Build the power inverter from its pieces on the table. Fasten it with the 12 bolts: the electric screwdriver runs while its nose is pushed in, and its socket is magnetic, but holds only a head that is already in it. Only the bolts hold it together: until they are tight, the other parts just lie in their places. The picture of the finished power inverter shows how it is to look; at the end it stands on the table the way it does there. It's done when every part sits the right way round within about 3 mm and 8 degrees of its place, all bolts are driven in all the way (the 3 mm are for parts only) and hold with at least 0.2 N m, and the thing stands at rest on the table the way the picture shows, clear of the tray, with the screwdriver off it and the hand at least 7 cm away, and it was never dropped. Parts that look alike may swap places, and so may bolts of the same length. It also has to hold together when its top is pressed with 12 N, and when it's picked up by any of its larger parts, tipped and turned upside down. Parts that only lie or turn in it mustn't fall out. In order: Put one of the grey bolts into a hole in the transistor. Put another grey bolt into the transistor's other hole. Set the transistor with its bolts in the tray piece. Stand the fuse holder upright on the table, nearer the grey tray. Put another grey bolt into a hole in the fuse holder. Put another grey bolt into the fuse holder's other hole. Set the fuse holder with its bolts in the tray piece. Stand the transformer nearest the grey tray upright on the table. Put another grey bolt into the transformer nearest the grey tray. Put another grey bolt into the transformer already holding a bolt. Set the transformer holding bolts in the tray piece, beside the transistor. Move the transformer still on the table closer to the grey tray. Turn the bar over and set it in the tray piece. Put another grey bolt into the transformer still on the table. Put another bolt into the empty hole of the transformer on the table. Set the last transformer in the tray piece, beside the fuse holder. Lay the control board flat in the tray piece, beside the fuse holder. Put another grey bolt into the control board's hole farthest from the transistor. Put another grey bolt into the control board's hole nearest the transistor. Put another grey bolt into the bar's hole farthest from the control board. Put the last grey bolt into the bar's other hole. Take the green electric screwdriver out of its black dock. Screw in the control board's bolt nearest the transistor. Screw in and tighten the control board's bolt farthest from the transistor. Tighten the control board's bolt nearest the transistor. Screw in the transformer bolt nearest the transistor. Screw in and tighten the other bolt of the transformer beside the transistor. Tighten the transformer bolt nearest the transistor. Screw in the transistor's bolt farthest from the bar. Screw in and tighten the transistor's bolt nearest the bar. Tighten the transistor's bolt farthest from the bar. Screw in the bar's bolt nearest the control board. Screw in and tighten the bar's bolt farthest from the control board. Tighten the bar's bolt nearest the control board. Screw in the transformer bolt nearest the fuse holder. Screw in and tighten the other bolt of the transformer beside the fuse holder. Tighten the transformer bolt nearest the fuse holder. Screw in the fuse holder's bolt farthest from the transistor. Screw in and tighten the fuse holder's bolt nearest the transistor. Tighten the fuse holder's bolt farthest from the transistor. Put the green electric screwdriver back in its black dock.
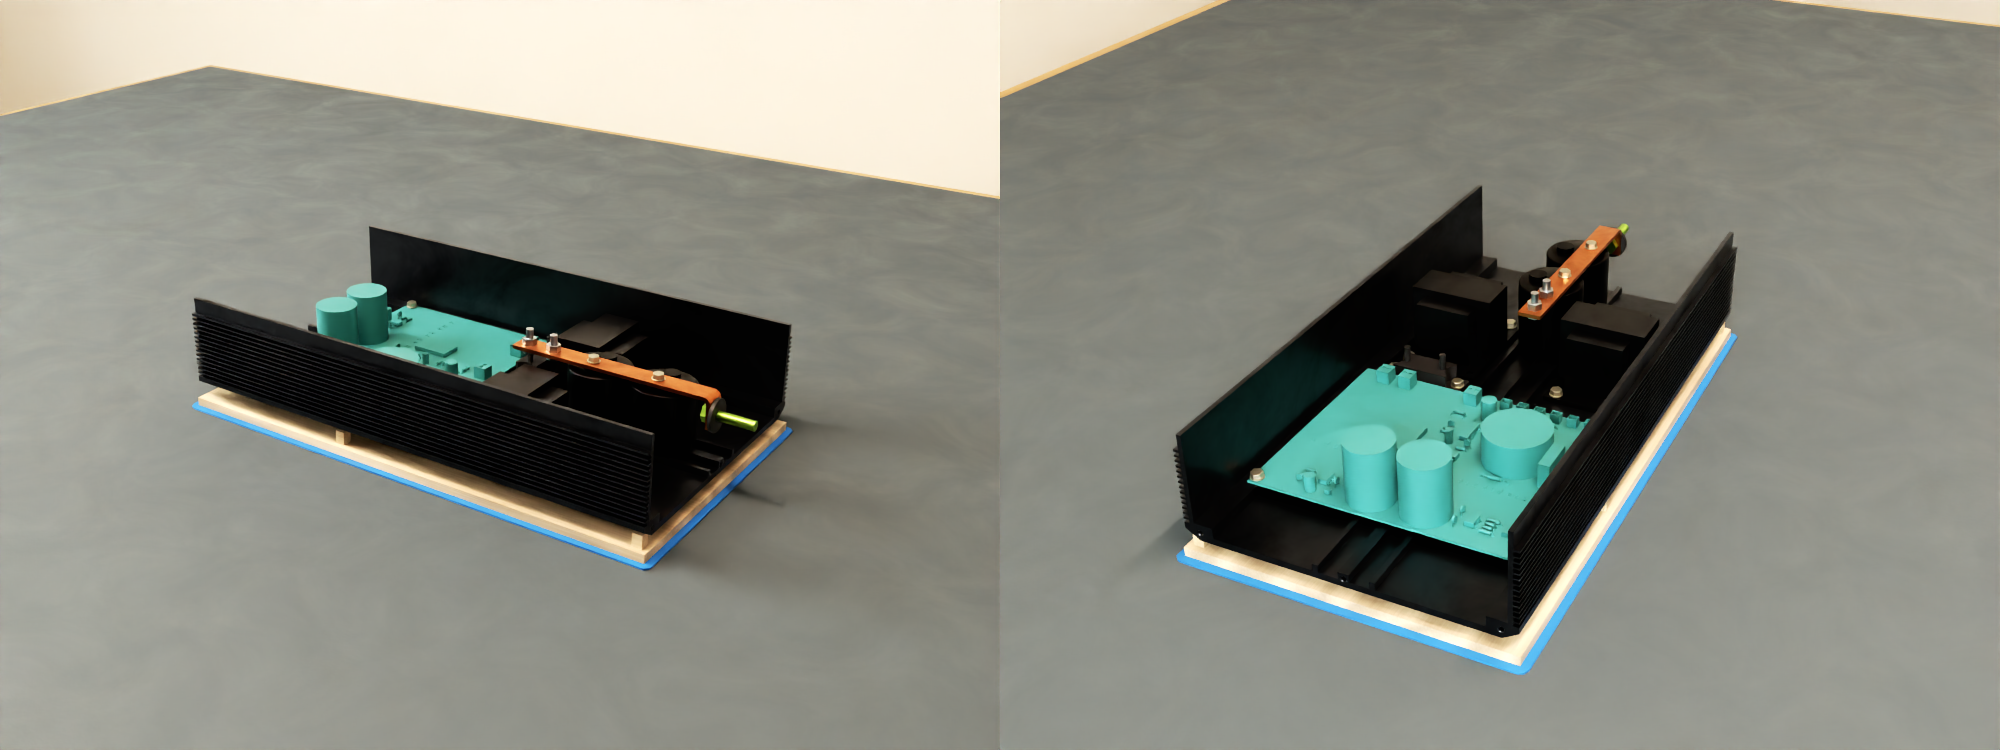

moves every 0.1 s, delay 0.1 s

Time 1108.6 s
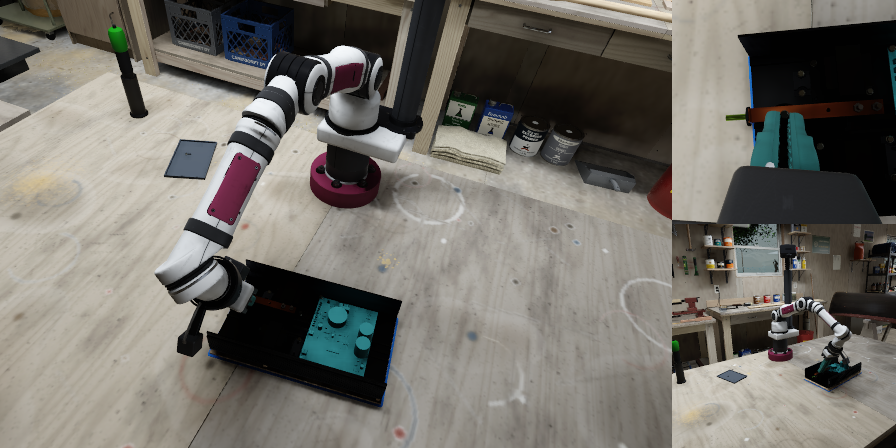C546 R473652350509587548592511462006

R498500500
R499500501497500501500
R500500501492500504500
R501499501488500505500
R501499501487501506500
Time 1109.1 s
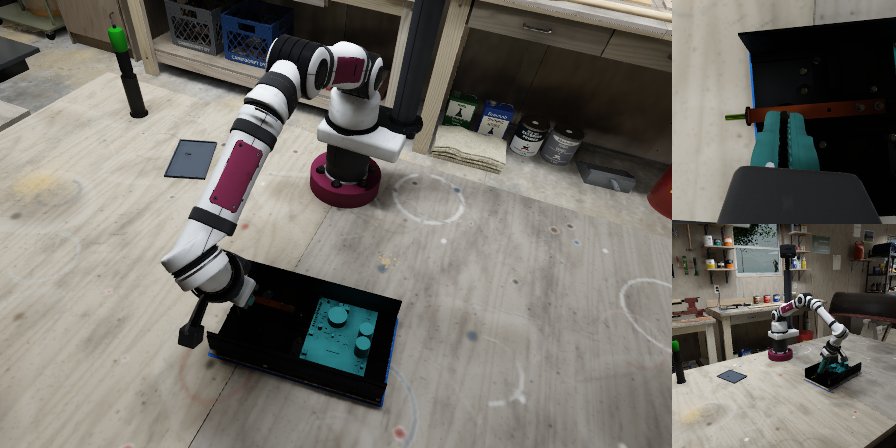C546 R472652351505592539591511461006

R501499500490501504500
R500500500495500502500
hold
hold
hold
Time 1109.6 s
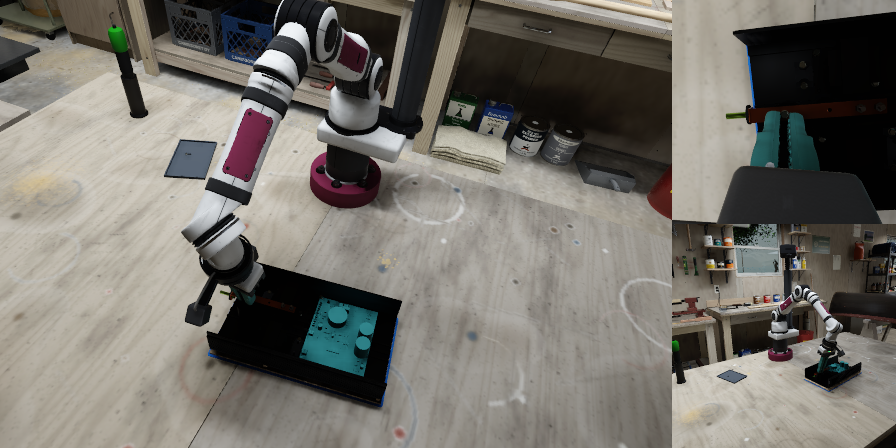C546 R473652351502595530590511459006

hold
hold
hold
hold
hold
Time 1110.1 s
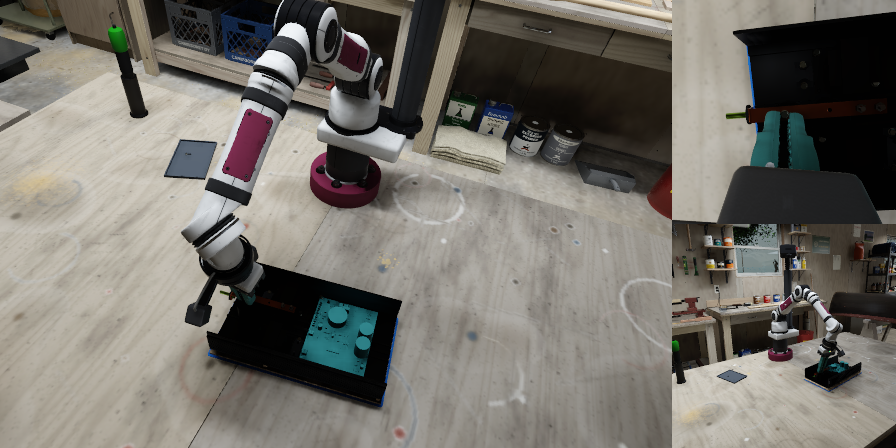C546 R473652351502595530590511459006

hold
hold
hold
hold
hold
